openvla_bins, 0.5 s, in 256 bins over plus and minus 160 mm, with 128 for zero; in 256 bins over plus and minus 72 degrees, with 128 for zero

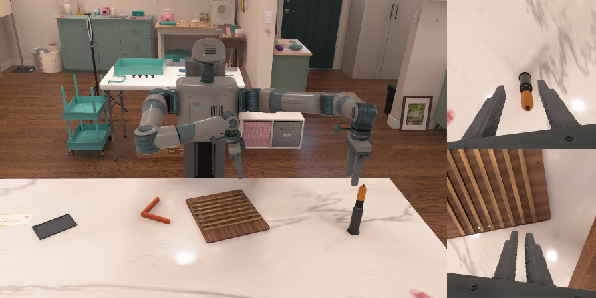R 76 113 1745, 20 88 43, 2 -45 90, 13. L 480 106 1490, -2 89 45, -3 -45 89, 56. Base. Camera 1775, 3 -89 -45

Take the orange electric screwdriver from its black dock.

128 128 128 128 128 128 26 167 151 144 128 131 129 112 128 128 128
